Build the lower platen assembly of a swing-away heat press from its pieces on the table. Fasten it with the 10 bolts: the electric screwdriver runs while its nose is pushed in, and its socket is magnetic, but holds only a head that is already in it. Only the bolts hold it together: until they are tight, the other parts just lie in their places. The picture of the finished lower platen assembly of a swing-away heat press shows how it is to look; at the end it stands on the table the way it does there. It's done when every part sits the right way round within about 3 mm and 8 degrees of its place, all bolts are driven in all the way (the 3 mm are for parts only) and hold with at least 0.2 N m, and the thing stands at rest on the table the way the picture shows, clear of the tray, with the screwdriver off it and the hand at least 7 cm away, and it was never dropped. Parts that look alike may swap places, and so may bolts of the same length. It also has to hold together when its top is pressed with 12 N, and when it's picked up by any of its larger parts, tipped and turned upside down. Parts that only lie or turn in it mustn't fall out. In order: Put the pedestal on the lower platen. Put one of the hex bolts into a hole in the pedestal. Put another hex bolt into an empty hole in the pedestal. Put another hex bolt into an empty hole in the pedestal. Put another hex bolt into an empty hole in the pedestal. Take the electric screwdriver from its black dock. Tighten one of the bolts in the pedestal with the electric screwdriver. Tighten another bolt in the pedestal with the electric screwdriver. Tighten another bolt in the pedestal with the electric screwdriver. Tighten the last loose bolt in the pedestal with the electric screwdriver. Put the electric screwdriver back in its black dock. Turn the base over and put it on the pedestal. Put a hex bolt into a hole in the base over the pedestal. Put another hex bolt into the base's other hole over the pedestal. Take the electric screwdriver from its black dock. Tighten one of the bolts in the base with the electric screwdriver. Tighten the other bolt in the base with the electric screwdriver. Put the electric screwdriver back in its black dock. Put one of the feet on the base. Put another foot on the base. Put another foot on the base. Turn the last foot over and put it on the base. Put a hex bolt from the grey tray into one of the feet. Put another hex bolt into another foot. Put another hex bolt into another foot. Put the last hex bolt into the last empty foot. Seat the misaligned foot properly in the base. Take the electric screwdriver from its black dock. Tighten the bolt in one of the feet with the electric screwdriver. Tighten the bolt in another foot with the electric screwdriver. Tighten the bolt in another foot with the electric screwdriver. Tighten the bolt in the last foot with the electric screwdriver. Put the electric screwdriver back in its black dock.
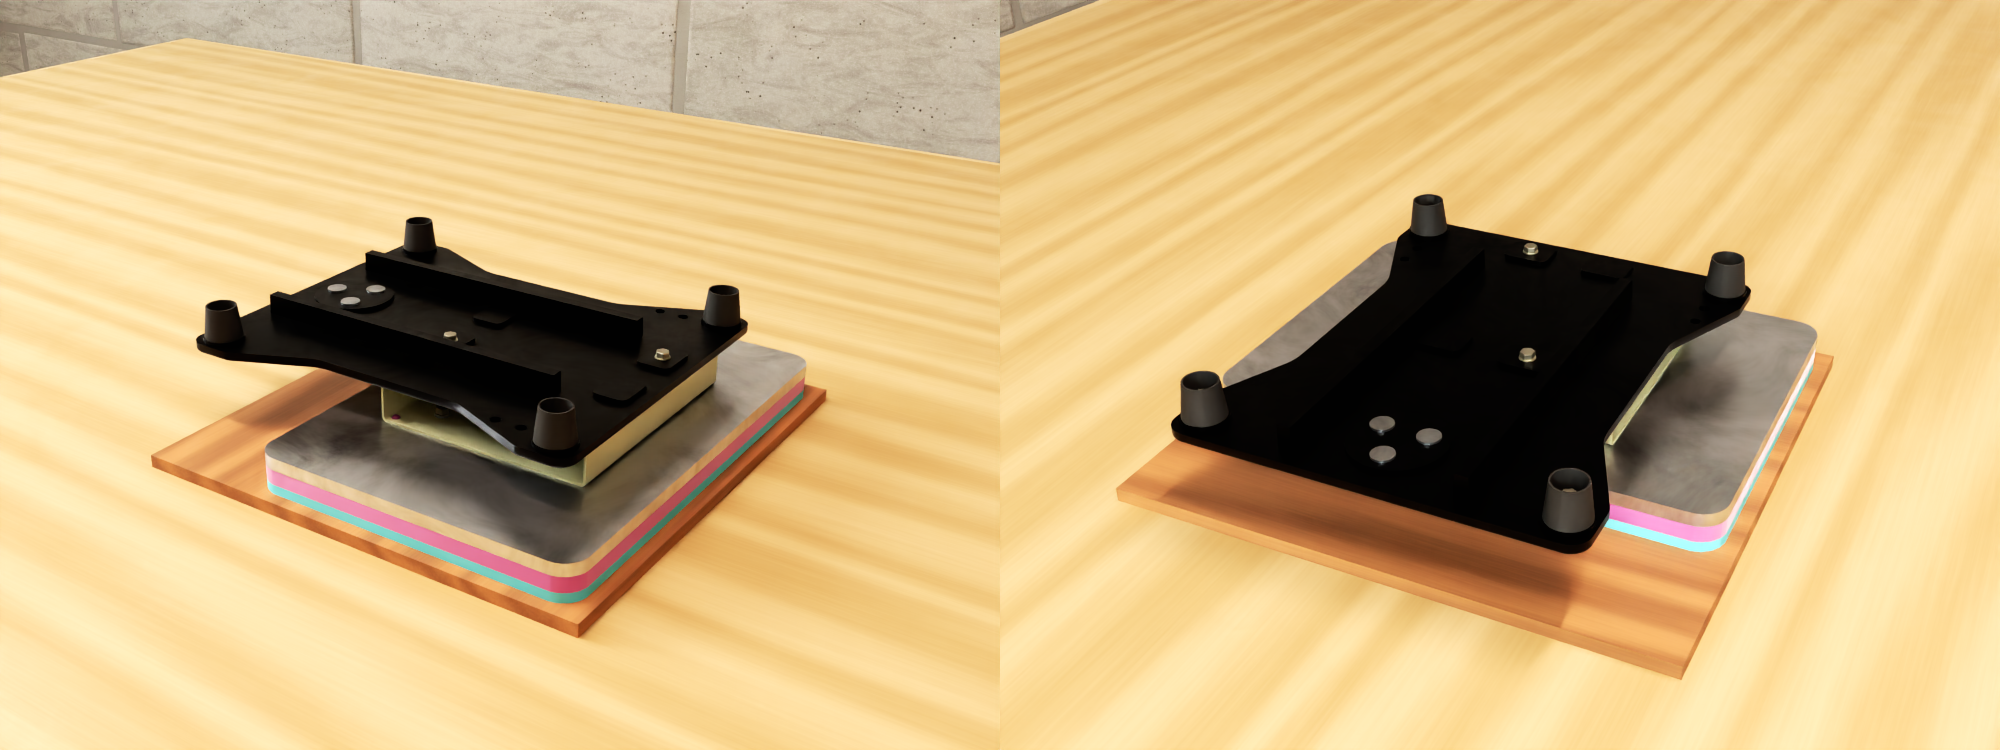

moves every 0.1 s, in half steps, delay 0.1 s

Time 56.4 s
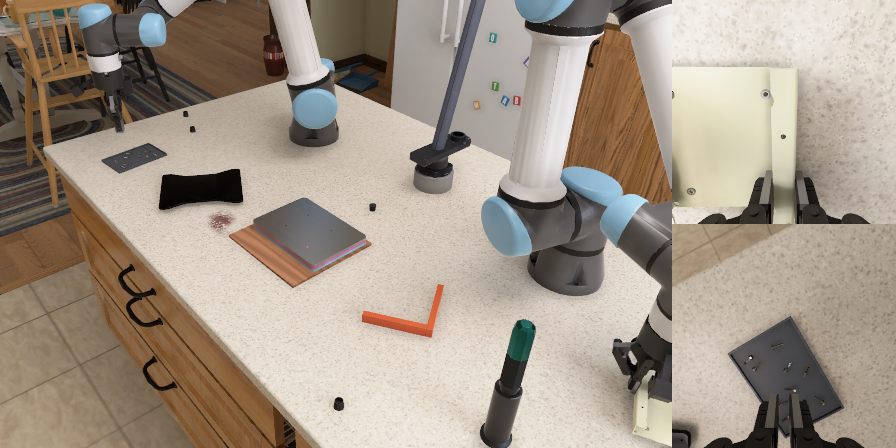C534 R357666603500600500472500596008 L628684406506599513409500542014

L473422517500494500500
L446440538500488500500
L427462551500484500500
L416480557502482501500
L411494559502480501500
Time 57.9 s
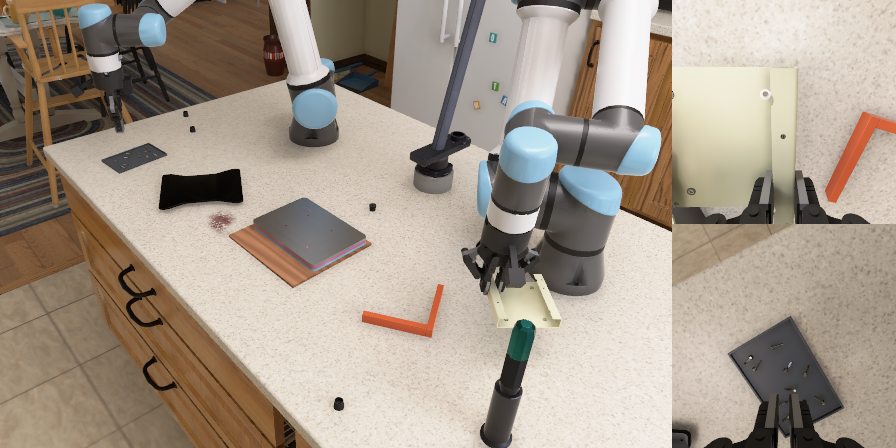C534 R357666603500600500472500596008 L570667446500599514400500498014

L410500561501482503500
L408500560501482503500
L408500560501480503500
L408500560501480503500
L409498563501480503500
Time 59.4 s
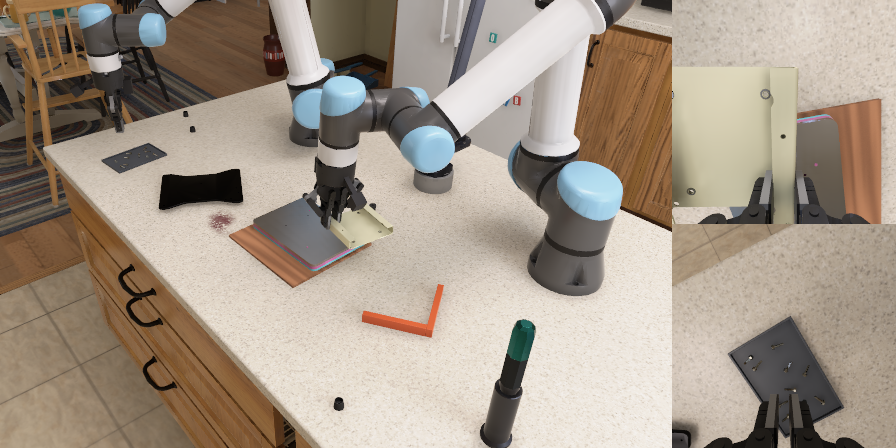C534 R357666603500600500472500596008 L498667497493599512416500446014

L412502560501482503500
L416502557501484503500
L438518541502488501500
L466540522502492501500
L486550507
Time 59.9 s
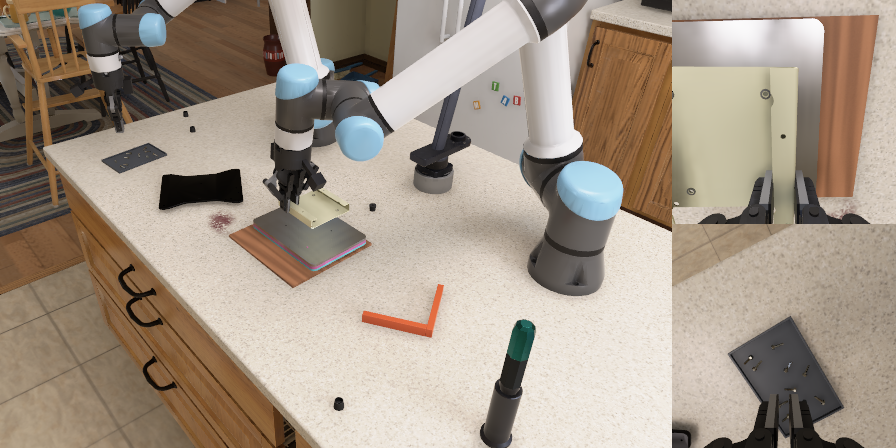C534 R357666602500600500472500596008 L477668512491599510425500434014

L495544502
L498534499
L500528500
L502518501
L500508500
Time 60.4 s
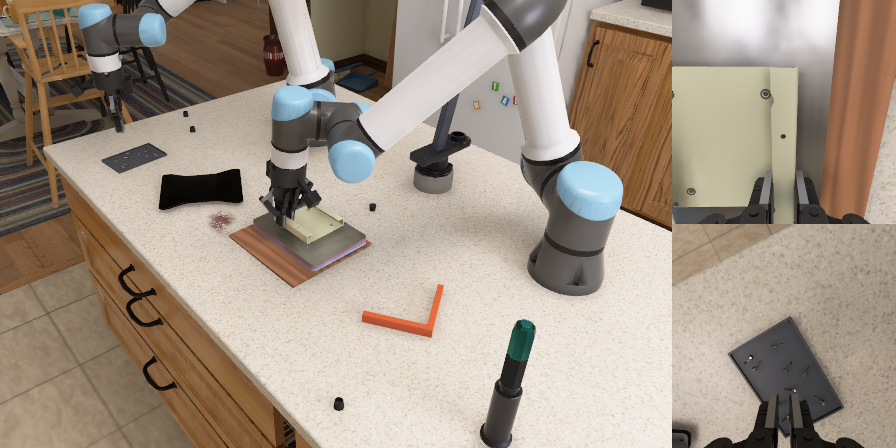C534 R357666603500600500472500596008 L475679513490599511426500433014

hold
hold
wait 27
L500498500497500501500
L501498498
L501502498
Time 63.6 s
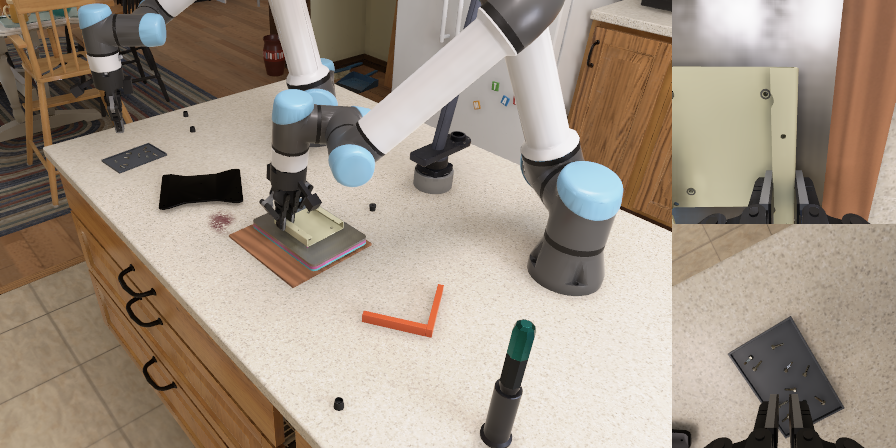C534 R357666603500600500472500596008 L475680513490599510426499433014

L500504500500500500500
L500506500
L500504500
hold
hold
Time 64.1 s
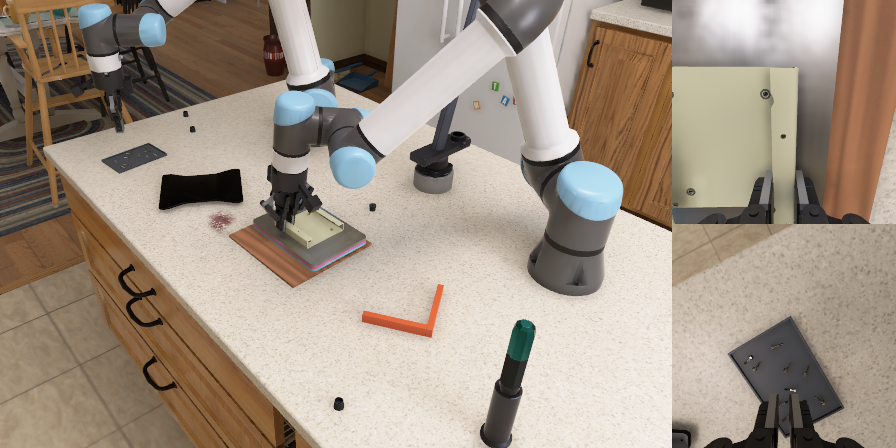C534 R357666603500600500472500596008 L475681513490599509426499433014

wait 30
L500498500
L500496500
hold
hold
L498502499
L500504500
L500502500
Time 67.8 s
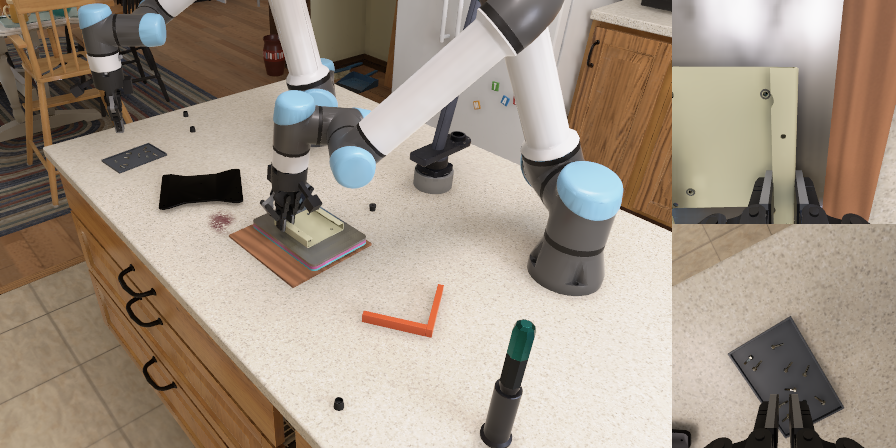C534 R357666603500600500472500596008 L475681513489599509426499433014

hold
hold
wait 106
R500502500500502500500 L500502500500500500526
R497506501500508500500
R497512503501516498500
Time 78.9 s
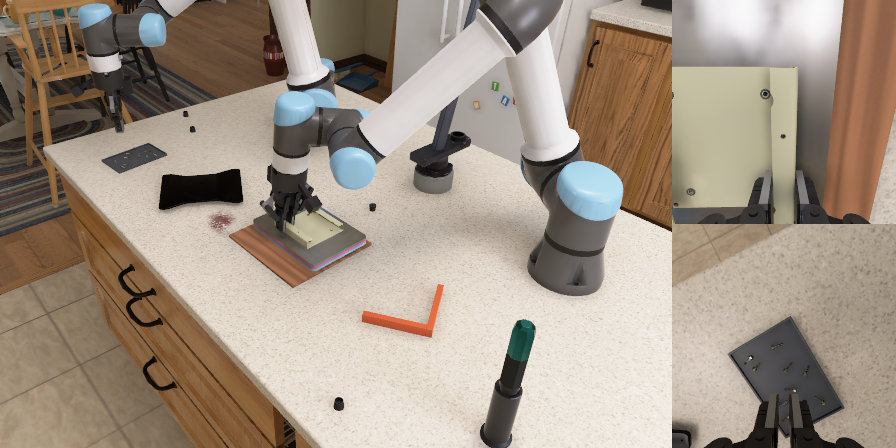C534 R357666603500600500473500596008 L475682513489599510426498433025

R497516503500524500500
R497518503500528500500 L500492500
R496520505500530500500 L499472502
R496524505502534501500 L499448502
R494526504500536500500 L499422497500504500500
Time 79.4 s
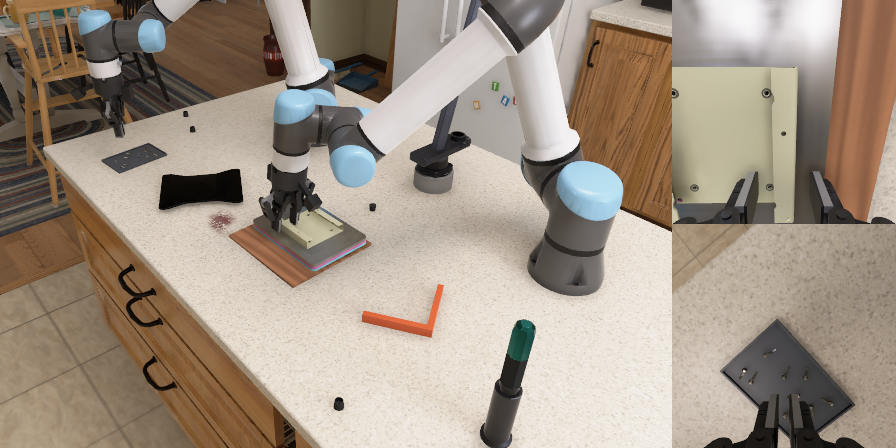C534 R356670603501600500495500600008 L475679513489599510426498433040

R494528504500534500500 L499416493498512499503
R495528502500530500500 L500434485498524499503
R497528501500528500500 L503458479499534497493
R497524503499524502500 L503478477499538497500
R498520504500520500500 L503488477499538497500
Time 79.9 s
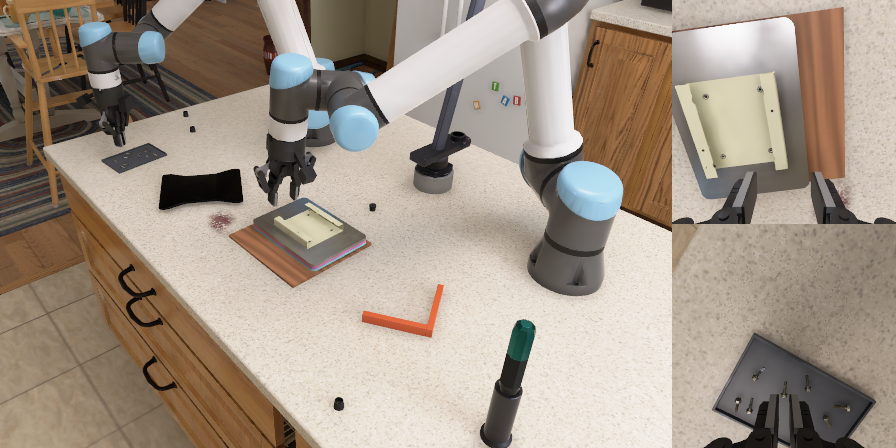C534 R355678604501600500525499597008 L475662510491599510416498446035

R499514502500514500500 L503490479499538497500
R499508502500508500500 L503488479498538499497
R499504502500504500500 L503490477498538499500
L503490477496538498500
L501490478496538498500
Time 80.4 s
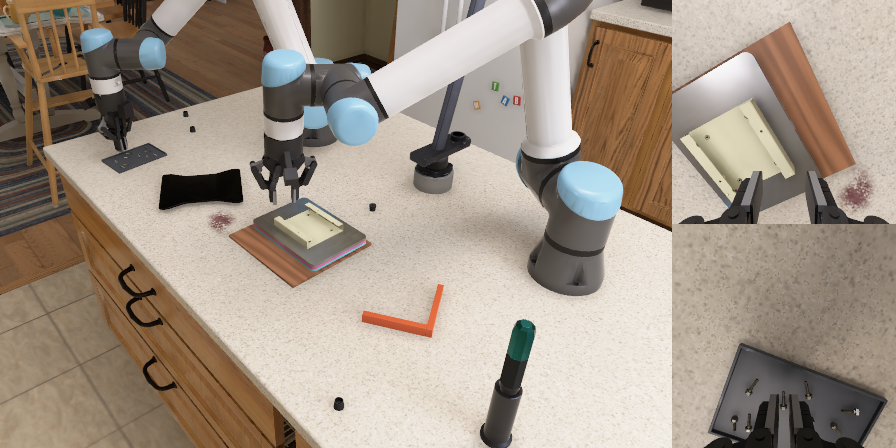C534 R355681605501600500537499593008 L476659504496599511402498479034

L500490480498538499497
L501492478498536499507
L502492477498538499500
L501490478498538499500
L501490478498538499497
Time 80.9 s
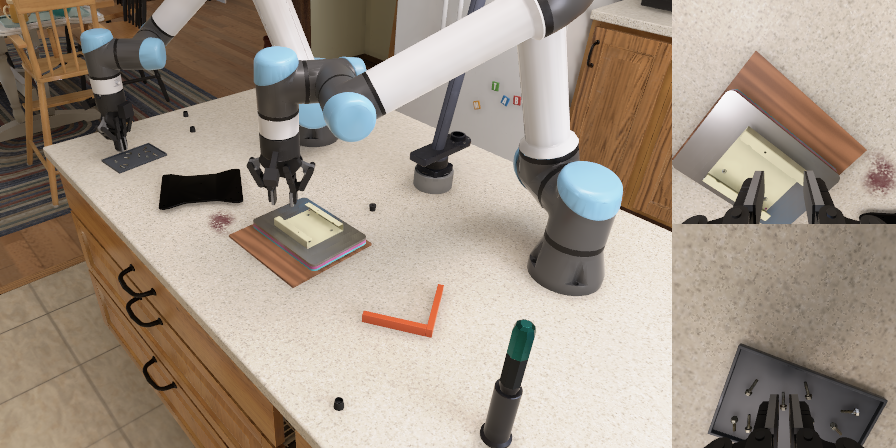C534 R355681605501600500537499593008 L476656498500600510401498515031

L503490477497536501500
L503490477497536501496
L503490477497538501500
L502490477498538499500
L501490478497538501500
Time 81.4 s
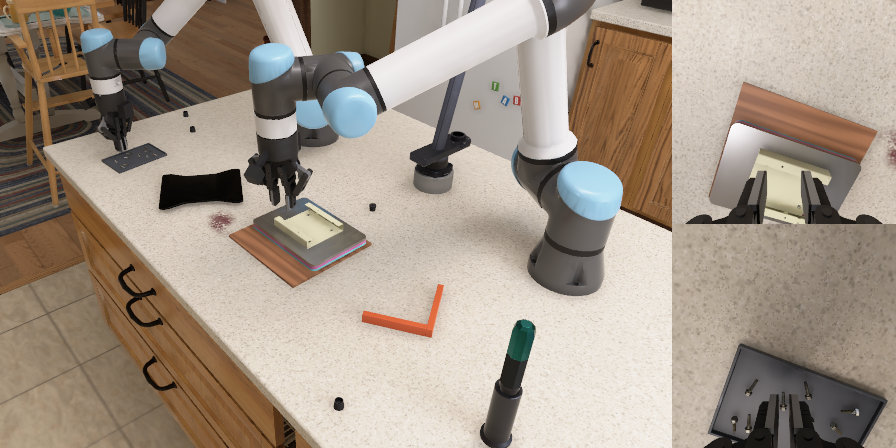C534 R355681605501600500537499593008 L477653492502600507413498549027

L501490478497538501497
L503490477497538501507
L502490477498538499508
L501490478497536501500
L501492478497536501507
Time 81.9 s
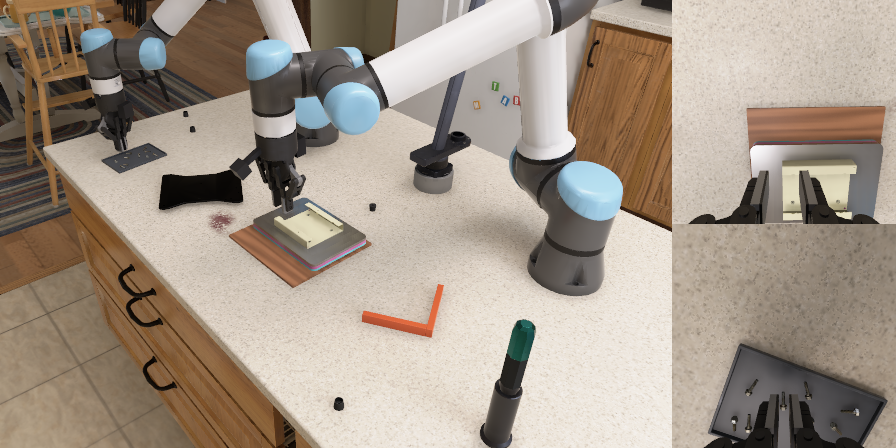C534 R355681605501600500537499593008 L477650486503600504436499577023

L501490478499538502500
L503490479499538502500
L503490479499538502500
L503490479499536502497
L501490478499536502500
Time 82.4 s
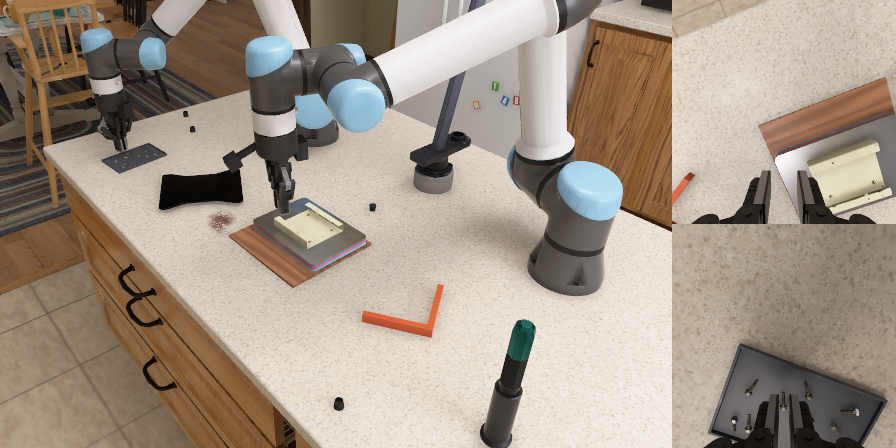C534 R355681605501600500537499593008 L477648480503600502468499595020

L501490478499538502500
L502490477499538502500
L503490477499538502497
L501490478499538502500
L500492480499536502500
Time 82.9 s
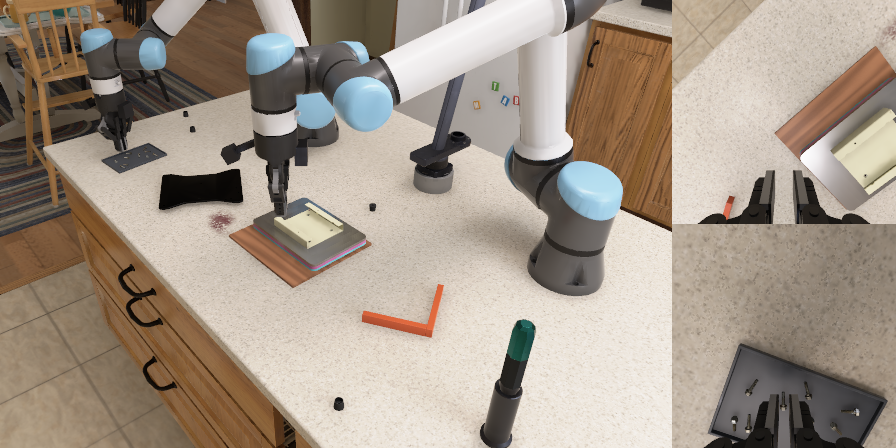C534 R355681605501600500537499593008 L478645474501600501503499600015

L499498482499536502500
L494512489499530502500
L486536502500518500500
L483548514500508500503
L486542518
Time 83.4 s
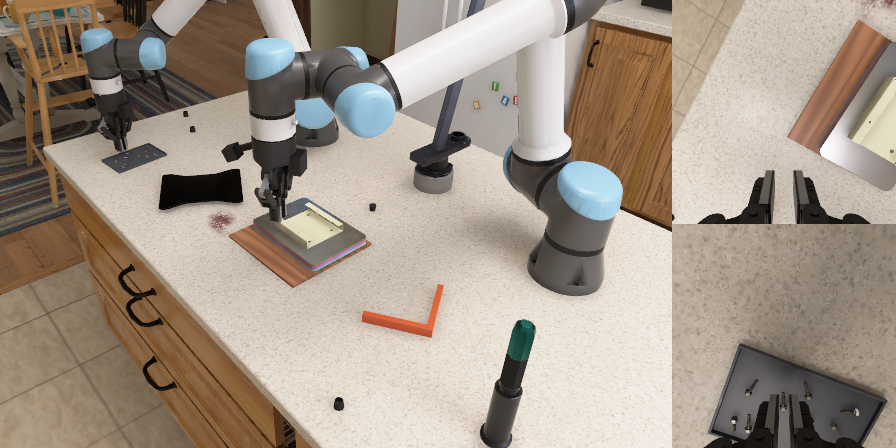C534 R355681605501600500537499593008 L476648471500600501531499595014

L490528513
L495512507499500502496
hold
hold
hold
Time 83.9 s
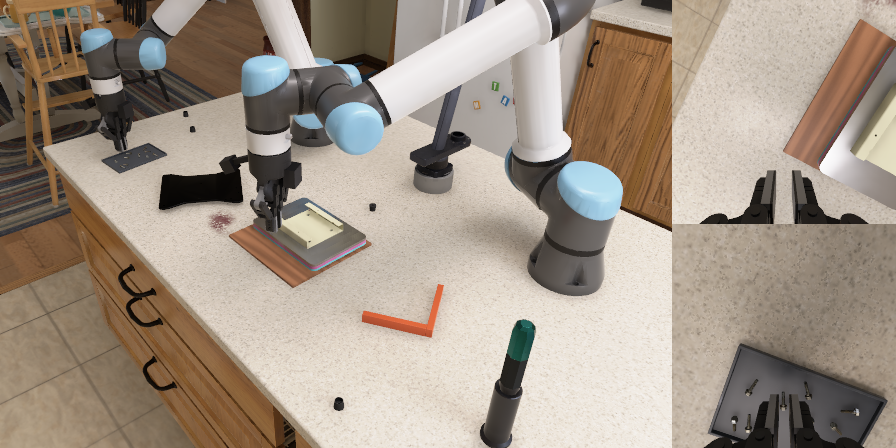C534 R355681605501600500537499593008 L474654473500600500532500595013

hold
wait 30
R498504499
R498516499
R499524497
R501522498
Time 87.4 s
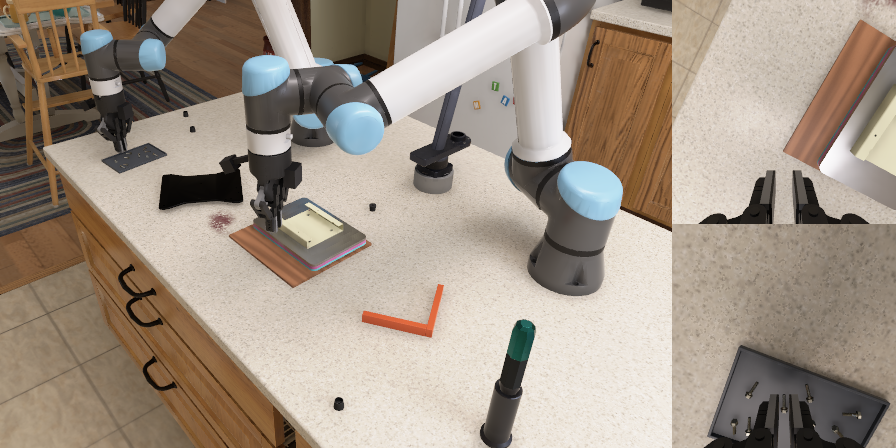C534 R354683605501600500537499593008 L474654473500600500532500595013

R500514500
R499510502
R500508500
hold
hold
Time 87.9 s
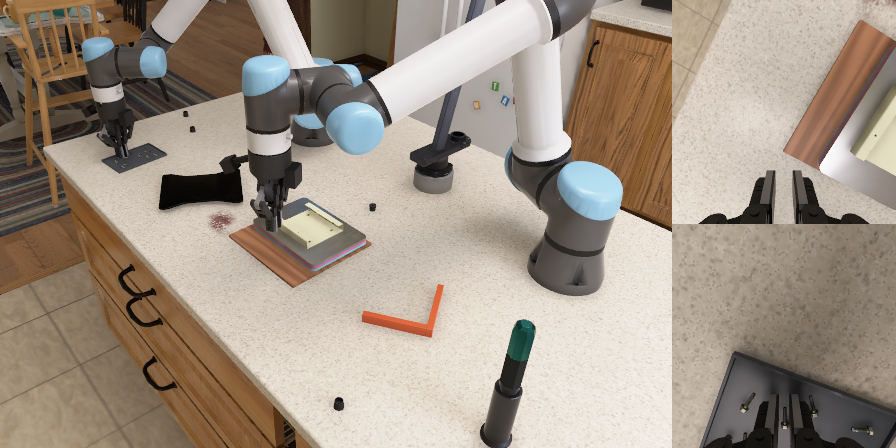C534 R354687605501600500537499593008 L474654473500600500532500595013

R500502500
hold
hold
R500502500
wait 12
R500502500500500500495
